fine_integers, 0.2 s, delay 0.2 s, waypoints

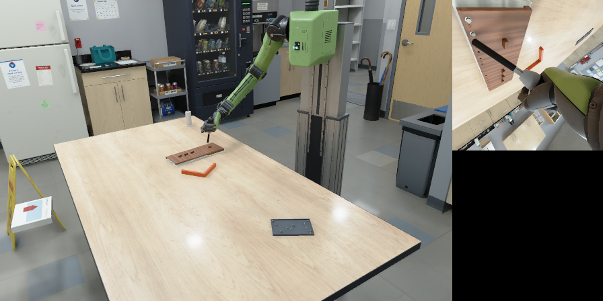R 404 -451 151, 90 -44 -2, 38 79 -49, 0, tips 35 63 103, 20 37 69, 5 36 69, -10 32 63. Base. Camera 1537 943 778, -63 -66 -40, -71 70 -4
40360,-45084,15076,-430,16399,-7511,0,3502,6320,10267,1981,3678,6912,507,3575,6856,-965,3242,6284,0,0,0

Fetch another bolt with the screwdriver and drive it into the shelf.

40360,-45084,18076,-377,16416,-7524,0,3424,6502,10161,2149,4379,5814,484,4581,5664,-1088,4347,5388,0,0,1
